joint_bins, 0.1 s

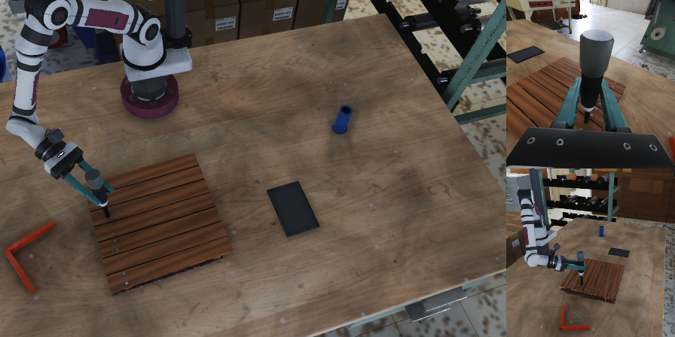R joints 57 44 110 53 87 2, 394 -187 167, 77 55 -34, 58 -82 0, 29. Camera 1003 -117 1210, -47 24 -85, 32 94 8

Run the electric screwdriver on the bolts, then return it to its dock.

128 128 127 126 130 128 1
